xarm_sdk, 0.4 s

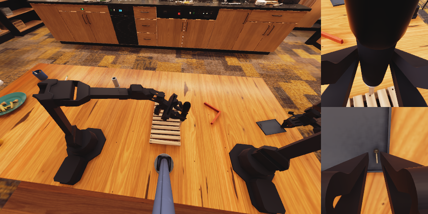R 297 -748 28, 0 0 -100, 30 -95 0, 13. L 207 -83 197, -22 -87 -44, -97 25 0, 29. Camera -87 8 659, 58 6 -81, 11 -99 0
right.set_servo_cartesian([297.4, -747.9, 28.2, 180.0, -0.3, 17.5])
right.set_gripper_position(172)
left.set_servo_cartesian([206.5, -82.6, 196.7, -179.7, -64.1, -104.6])
left.set_gripper_position(378)

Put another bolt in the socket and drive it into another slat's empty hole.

right.set_servo_cartesian([296.3, -748.3, 23.5, 179.9, -0.1, 17.6])
right.set_gripper_position(74)
left.set_servo_cartesian([206.2, -81.7, 188.5, -180.0, -64.0, -104.4])
left.set_gripper_position(316)
